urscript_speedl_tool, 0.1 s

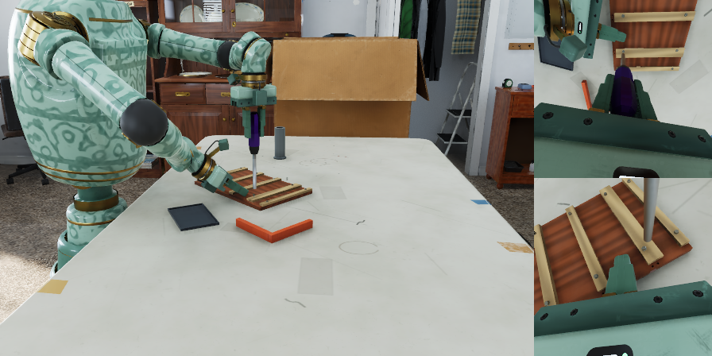R -72 434 1251, 74 60 31, 39 0 -92, 0. L -36 261 1223, 0 100 0, 88 0 47, 27. Base. Camera 458, 0 30 95, 100 1 0

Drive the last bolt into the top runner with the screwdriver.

speedl(in_tool([0.000, 0.000, 0.000, 0.00, 0.00, 0.00]), a=5) # right
rq_move(255) # right
speedl(in_tool([0.022, -0.005, 0.030, 0.00, 0.00, 0.00]), a=5) # left
rq_move(255) # left
set_base([0.000, 0.000, 0.00])
